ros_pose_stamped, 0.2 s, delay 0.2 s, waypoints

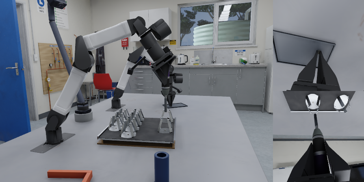R 489 -121 240, 52 21 -83, -38 92 0, 33. L 421 408 15, -4 3 -100, -80 -60 1, 6. Camera 672 -941 344, -34 93 -16, 94 34 -3
right_pose: {position: {x: 0.4887, y: -0.1207, z: 0.2399}, orientation: {x: -0.186, y: 0.938, z: 0.057, w: 0.286}}
right_gripper: {position: 0.0328}
left_pose: {position: {x: 0.4213, y: 0.4082, z: 0.0153}, orientation: {x: -0.894, y: 0.448, z: 0.023, w: 0.004}}
left_gripper: {position: 0.0064}

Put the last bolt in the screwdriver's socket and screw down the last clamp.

right_pose: {position: {x: 0.4896, y: -0.1199, z: 0.2397}, orientation: {x: -0.186, y: 0.937, z: 0.058, w: 0.289}}
right_gripper: {position: 0.0230}
left_pose: {position: {x: 0.4164, y: 0.4043, z: 0.0153}, orientation: {x: -0.893, y: 0.449, z: 0.027, w: -0.009}}
left_gripper: {position: 0.0194}
